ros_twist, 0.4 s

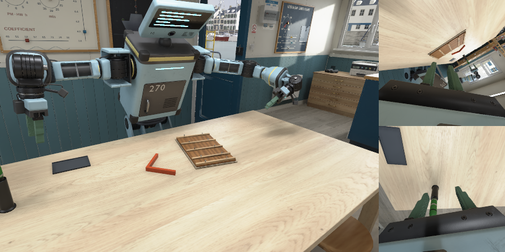R 431 -639 1011, 4 -9 -99, 98 22 2, 64. L 466 456 960, -17 -81 -56, 58 -54 60, 28. Base. Camera 1241 -632 1321, -76 54 -37, 57 82 3

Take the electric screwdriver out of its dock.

right_twist: {linear: {x: -0.035, y: -0.120, z: 0.010}, angular: {x: 0.10, y: 0.03, z: -0.21}}
right_gripper: {position: 0.064}
left_twist: {linear: {x: 0.000, y: 0.000, z: 0.000}, angular: {x: 0.00, y: 0.00, z: 0.00}}
left_gripper: {position: 0.028}
cmd_vel: {linear: {x: 0.000, y: 0.000}, angular: {z: 0.000}}
